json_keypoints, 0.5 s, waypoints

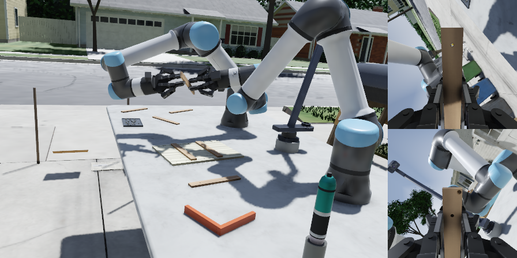R 483 -98 276, -84 48 26, 5 54 -84, 23. L 410 -119 258, 84 -48 -26, 5 55 -84, 23. Camera 846 1185 443, -31 -91 -26, -95 31 7
{"right": {"points": [583.2, -155.2, 244.0, 481.5, -109.8, 293.5, 483.5, -86.5, 257.8]}, "left": {"points": [309.1, -61.2, 289.4, 410.9, -106.8, 240.0, 408.6, -130.5, 276.4]}}

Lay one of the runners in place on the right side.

{"right": {"points": [583.7, -155.8, 243.5, 481.6, -115.5, 301.0, 484.5, -81.8, 249.2]}, "left": {"points": [309.2, -61.1, 289.4, 410.9, -107.0, 240.4, 408.6, -130.4, 276.2]}}
